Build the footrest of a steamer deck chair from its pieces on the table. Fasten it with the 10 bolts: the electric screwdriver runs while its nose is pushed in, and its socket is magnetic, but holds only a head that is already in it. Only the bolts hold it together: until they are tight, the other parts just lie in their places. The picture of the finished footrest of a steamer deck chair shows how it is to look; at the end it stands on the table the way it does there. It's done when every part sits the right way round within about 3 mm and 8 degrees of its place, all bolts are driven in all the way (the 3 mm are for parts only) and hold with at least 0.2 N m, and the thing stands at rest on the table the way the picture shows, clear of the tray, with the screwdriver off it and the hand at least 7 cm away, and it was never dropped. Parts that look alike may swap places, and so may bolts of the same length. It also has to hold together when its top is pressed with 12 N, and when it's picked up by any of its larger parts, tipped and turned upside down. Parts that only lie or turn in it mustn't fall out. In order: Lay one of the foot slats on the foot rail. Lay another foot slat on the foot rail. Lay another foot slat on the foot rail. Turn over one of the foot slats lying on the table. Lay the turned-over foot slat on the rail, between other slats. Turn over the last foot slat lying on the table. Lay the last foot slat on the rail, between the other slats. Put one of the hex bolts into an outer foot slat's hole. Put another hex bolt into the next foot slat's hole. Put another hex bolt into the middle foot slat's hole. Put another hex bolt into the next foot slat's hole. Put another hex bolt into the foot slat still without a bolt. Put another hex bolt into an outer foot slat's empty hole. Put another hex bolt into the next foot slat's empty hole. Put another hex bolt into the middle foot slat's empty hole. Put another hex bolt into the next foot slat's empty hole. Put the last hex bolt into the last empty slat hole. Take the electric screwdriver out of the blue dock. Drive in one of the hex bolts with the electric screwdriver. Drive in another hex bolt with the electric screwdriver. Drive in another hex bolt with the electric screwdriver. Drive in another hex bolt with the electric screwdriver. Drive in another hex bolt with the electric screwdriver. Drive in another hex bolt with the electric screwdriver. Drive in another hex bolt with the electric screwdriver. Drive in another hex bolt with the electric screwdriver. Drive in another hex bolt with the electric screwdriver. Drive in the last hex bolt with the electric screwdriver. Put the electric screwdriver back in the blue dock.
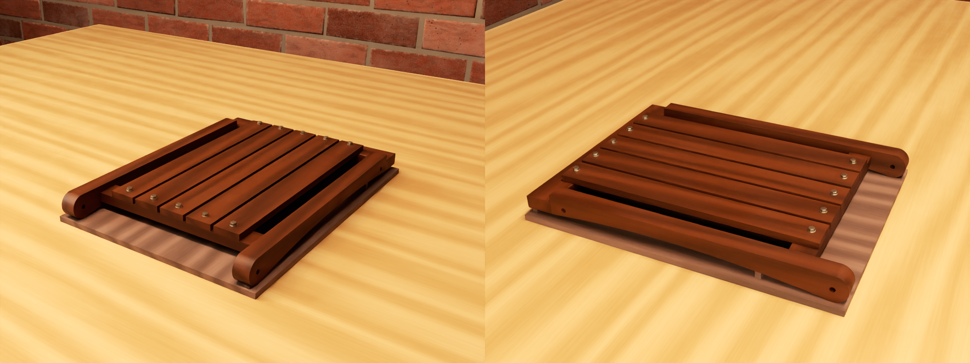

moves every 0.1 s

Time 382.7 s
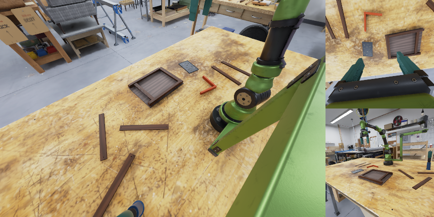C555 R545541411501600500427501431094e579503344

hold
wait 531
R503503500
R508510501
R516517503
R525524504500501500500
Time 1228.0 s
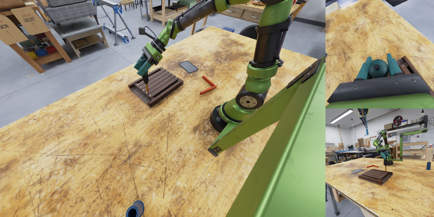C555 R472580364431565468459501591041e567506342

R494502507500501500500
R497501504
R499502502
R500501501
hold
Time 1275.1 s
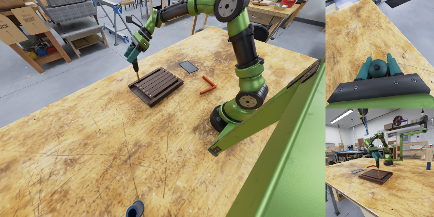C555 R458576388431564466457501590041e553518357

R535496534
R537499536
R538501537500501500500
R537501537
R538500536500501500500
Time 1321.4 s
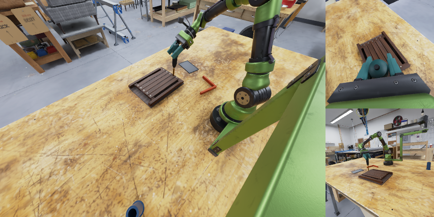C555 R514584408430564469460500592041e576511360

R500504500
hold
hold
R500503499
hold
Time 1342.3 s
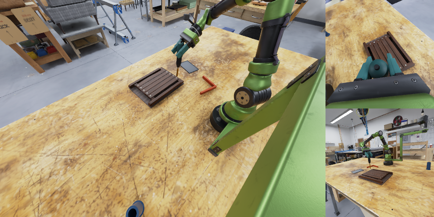C555 R520579401431564467457500590041e579507354

R499463495500497500500
R495463481500495500500
R491471464500494500500
R488483452500493500500
R487493448500493500500
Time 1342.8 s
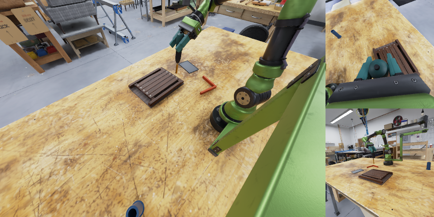C555 R516564385434564460448500585041e582502342

R486499447500492500500
R486500447500491500500
R487499447500491499500
R488498447500491499500
R488498446500491500500
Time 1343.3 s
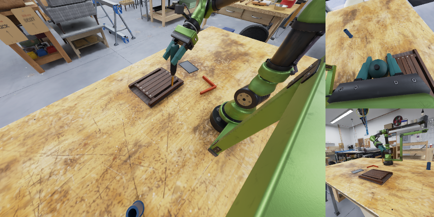C555 R508564357442565450435500576041e585500328

R489500446500490500500
R489499446500490500500
R490498447500490500500
R489499447500490500500
R488501448500490500500
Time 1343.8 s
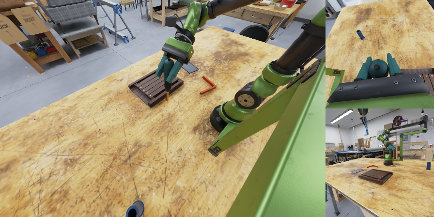C555 R503564331451564441423500564041e589500320

R487501448500490500500
R487500449500490500500
R486499449499490500500
R486499449499490500500
R486500449500490500500
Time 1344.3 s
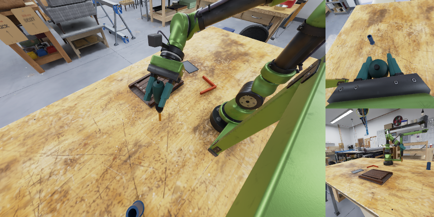C555 R495564303463564433413501549041e586500321

R485500448500490500500
R485500447500491500500
R486499448500491500500
R487498448500492500500
R488498447500492500500
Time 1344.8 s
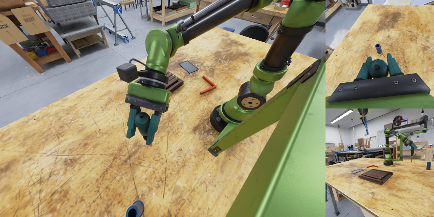C555 R487565272477564427405501531041e574501326

R488498446500492501500e466509508
R487499448500493501500
R487499449499493500500
R488500448500494500500
R489500451500495500500
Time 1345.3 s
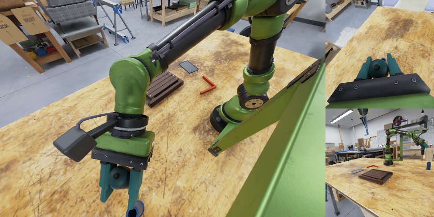C555 R481565243486564425402501518041e555508327

R491500456500496501500
R492501464
R493501470
R495503478
R497507487
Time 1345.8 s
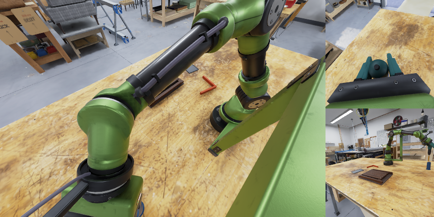C555 R478566226488564424401500516041e545514318

R498510494
R499512499
R499516500
R499521501
R500525501
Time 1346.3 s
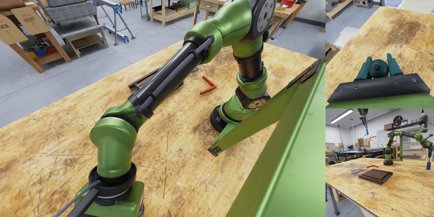C555 R478574225488564424401500516041e542516317

R499525500
R499523500
R500520501
R501515501
R500510500
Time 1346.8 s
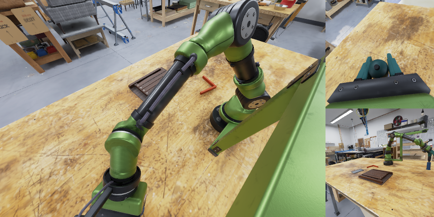C555 R477586225488564424401500516041e538520318

R500505500
hold
hold
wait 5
R500502500
R501505499
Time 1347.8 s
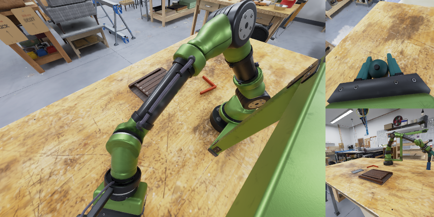C555 R477587225488564424401500516041e537520318

R501506499
R501505500
R500504501
R500503500500500500525
hold
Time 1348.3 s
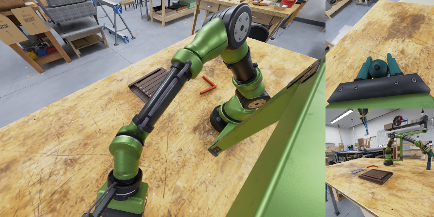C555 R478590225488564424401500516041e536521319

R500500500
hold
hold
hold
hold
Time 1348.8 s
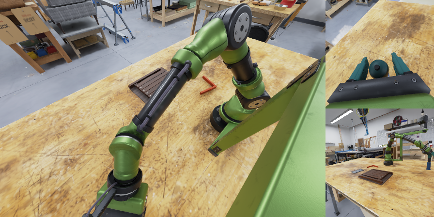C555 R478590225488564424401500516066e536521318

hold
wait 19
R501496504
R502490512
R502482522
R503475531
